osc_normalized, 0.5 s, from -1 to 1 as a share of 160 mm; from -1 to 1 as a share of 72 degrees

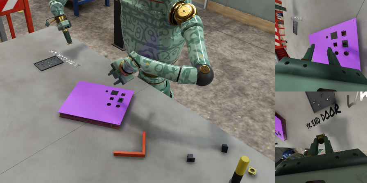R 304 -433 103, 0 47 -88, -19 -87 -46, 20. L 409 99 157, 0 -65 -76, -1 76 -65, 42. Base. Camera 1137 946 972, -57 -53 -63, -71 71 4

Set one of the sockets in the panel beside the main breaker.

[0.200, 0.657, 0.123, 0.301, -0.136, 0.160, 1.00, 0.048, -0.090, 0.206, -0.266, 0.307, 0.241, 0.23, 0.000, 0.000, 0.000]
